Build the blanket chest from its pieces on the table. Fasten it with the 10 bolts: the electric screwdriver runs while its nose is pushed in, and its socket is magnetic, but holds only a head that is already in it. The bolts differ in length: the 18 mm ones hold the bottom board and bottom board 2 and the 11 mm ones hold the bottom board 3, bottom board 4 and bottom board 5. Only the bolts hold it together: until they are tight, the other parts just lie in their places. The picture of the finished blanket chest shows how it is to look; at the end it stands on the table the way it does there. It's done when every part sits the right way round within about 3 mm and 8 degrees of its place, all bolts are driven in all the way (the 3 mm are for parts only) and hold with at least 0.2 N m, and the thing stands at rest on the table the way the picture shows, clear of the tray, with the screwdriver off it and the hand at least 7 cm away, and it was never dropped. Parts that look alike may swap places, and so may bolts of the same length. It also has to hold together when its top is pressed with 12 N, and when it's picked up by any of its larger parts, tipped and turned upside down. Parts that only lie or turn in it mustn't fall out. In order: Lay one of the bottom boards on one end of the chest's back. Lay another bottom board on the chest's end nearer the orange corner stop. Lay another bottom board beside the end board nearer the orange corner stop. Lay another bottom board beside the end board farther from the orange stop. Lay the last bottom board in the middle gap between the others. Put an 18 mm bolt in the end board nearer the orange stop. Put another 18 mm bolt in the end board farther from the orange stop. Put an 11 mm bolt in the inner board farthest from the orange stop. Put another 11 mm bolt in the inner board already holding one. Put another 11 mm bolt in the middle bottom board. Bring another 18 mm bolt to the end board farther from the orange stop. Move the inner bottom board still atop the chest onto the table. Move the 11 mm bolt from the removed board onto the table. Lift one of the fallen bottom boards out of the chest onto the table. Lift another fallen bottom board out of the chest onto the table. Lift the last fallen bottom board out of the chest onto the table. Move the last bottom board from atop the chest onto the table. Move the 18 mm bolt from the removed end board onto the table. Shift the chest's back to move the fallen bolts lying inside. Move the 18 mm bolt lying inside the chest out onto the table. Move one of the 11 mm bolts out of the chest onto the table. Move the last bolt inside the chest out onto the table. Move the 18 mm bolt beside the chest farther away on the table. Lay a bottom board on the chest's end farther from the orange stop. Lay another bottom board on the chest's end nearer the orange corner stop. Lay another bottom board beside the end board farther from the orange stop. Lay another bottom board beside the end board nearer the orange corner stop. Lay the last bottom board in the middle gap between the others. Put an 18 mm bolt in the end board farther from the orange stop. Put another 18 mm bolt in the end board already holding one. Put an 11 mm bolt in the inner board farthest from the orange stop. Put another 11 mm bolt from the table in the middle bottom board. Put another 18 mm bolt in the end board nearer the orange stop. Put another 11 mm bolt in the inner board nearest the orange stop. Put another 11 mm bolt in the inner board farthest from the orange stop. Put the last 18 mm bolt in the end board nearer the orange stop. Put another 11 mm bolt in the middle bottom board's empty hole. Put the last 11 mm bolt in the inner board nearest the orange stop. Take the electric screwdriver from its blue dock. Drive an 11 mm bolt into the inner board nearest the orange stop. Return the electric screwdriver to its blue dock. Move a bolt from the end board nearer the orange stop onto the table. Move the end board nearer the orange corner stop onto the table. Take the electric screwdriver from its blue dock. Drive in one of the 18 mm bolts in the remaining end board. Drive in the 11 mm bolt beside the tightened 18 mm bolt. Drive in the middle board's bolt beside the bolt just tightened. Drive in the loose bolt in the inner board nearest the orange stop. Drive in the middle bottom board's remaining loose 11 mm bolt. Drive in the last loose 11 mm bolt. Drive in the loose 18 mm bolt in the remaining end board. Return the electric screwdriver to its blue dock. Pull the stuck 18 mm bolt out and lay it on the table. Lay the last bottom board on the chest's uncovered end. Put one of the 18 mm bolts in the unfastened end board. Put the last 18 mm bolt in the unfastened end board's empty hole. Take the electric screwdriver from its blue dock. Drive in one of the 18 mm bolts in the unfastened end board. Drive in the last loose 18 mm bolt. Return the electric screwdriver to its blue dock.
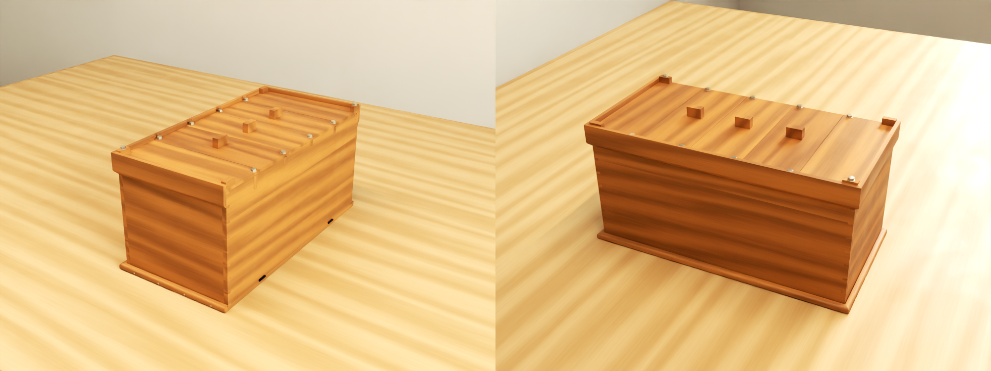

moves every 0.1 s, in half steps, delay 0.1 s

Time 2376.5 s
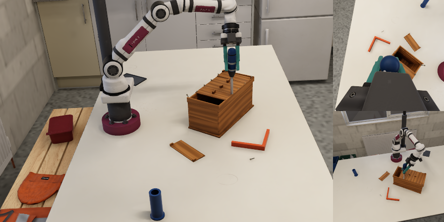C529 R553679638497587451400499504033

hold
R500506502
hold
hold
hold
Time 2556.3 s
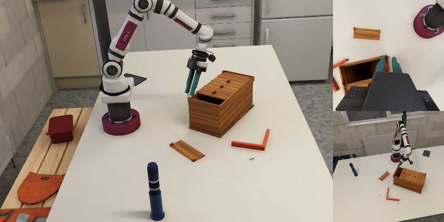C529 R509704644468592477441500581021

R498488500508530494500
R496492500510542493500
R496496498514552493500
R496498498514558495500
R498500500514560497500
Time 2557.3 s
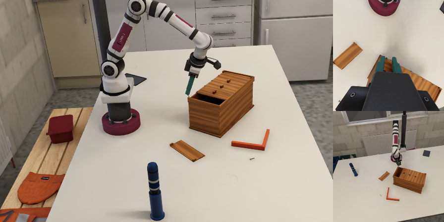C529 R509702643473593527526480595021

R496498500517556515500
R498498502517552517500
R498496500517546517500
R498498500513536515500
R498498500509526510500
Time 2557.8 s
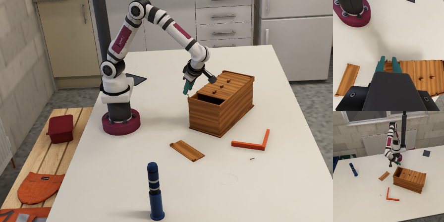C529 R508701643479583552568474569021

R500498500504514506500
R500500498502506502500
hold
R500500500
hold
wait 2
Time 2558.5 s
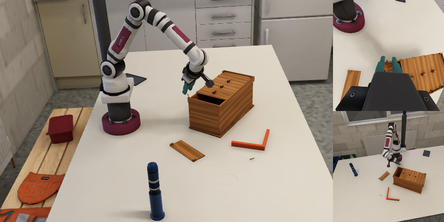C529 R508701643481581556575475561021

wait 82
R500500500500500500491
R500502500502500500500
R498504500
R498508502504500502500
R498510502506498502500
R498512500506498502500
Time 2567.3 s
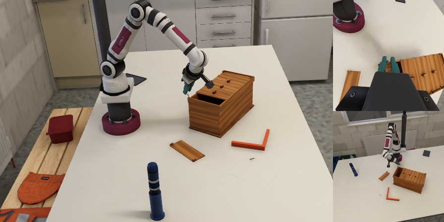C529 R507702643481580557575474561012

R500510500
R502510500502500500500
R504508498
R504506498
R502504500
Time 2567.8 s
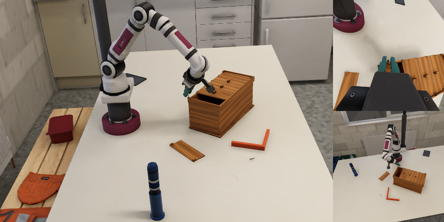C529 R508704643480578560574473561012

R502504500
hold
R500500500
R500500500500500500488
R500500500
hold
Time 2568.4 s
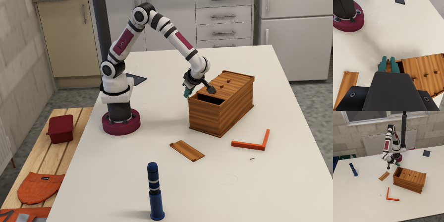C529 R508705643480578560574473561012

hold
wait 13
R500500500500500498500
R500500500498502496500
R498500500498502492500
R498500500497502490500
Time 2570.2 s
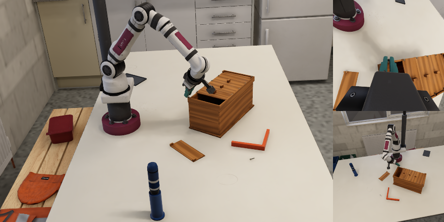C529 R508705643481578559574472561006

R498500500495500490500
R498500500495500490500
R496500500495500490500
R496500500495502490500
R498500498493502490500
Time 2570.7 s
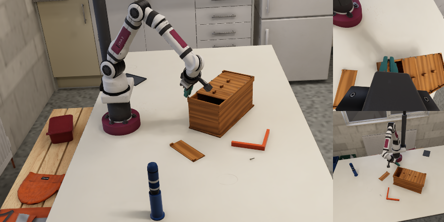C529 R507705643488581558572467561006

R498502498493500488500
R498502498495500488500
R498502498495502490500
R496502500493502490500
R496502500493500490500
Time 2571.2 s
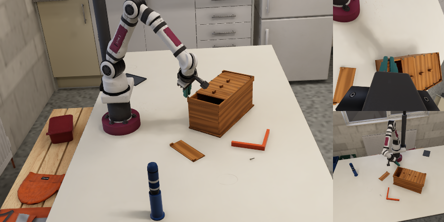C529 R507705643497583555570462561006

R496502500495500490500
R496502500495502490500
R496504498495502490500
R496504498495500490500
R496504498494500492500
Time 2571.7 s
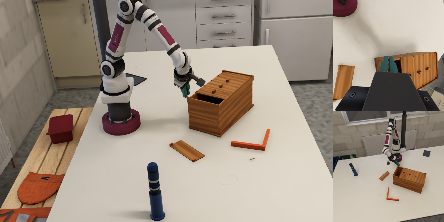C529 R507705643505585553567458561006

R494502500496500496500
R496502500498500498500
hold
hold
hold
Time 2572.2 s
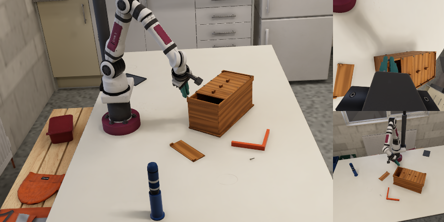C529 R507706643510586551565456562006

R498502500498500500500
hold
hold
hold
hold
hold
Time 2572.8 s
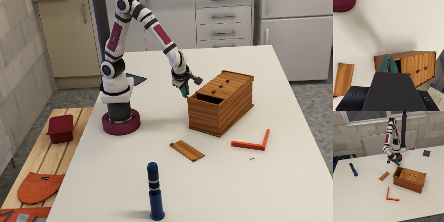C529 R507706643510586550565456562006

hold
hold
hold
hold
hold
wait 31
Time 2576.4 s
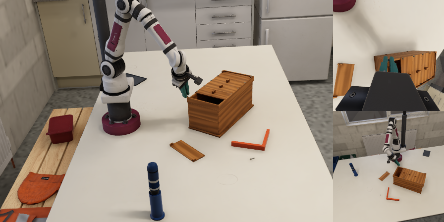C529 R507706643510586550565456562006

hold
hold
hold
hold
hold
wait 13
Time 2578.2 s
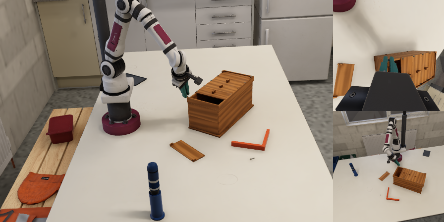C529 R507706643510586550565456562006

hold
hold
hold
hold
hold
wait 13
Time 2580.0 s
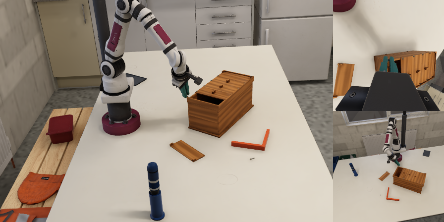C529 R507706643510586550565456562006

hold
hold
hold
hold
hold
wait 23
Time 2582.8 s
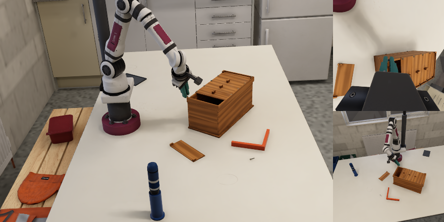C529 R507706643510586550565456562006

hold
hold
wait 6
R498500500502500504500
R500500500502498506500
R500498500502498508500
